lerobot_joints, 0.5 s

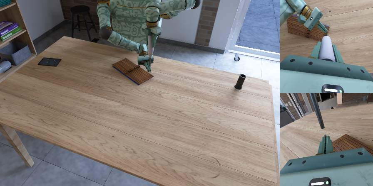R joints 95 -13 -124 97 29 -104 -27, 505 167 64, 89 40 -21, 41 -91 -1, 2. L joints 143 34 -113 97 153 -105 54, 516 173 271, 0 0 -100, 56 83 -1, 36. Torso joints 206. Base. Camera 1688 298 948, -72 -12 -68, -17 99 1
{"right_j1.pos": 95.4, "right_j2.pos": -12.8, "right_j3.pos": -124.4, "right_j4.pos": 96.8, "right_j5.pos": 29.4, "right_j6.pos": -103.5, "right_j7.pos": -27.1, "right_grip.pos": 2, "left_j1.pos": 142.6, "left_j2.pos": 34.5, "left_j3.pos": -113.5, "left_j4.pos": 97.4, "left_j5.pos": 153.4, "left_j6.pos": -104.7, "left_j7.pos": 54.0, "left_grip.pos": 33, "t1.pos": 206.0, "forward.pos": 0.0, "left.pos": 0.0, "turn_left.pos": 0.0}

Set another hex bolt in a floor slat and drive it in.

{"right_j1.pos": 95.4, "right_j2.pos": -12.7, "right_j3.pos": -124.4, "right_j4.pos": 96.8, "right_j5.pos": 29.4, "right_j6.pos": -103.6, "right_j7.pos": -27.1, "right_grip.pos": 0, "left_j1.pos": 141.5, "left_j2.pos": 34.9, "left_j3.pos": -113.5, "left_j4.pos": 98.5, "left_j5.pos": 151.7, "left_j6.pos": -103.3, "left_j7.pos": 54.0, "left_grip.pos": 24, "t1.pos": 206.1, "forward.pos": 0.0, "left.pos": -0.1, "turn_left.pos": 0.0}
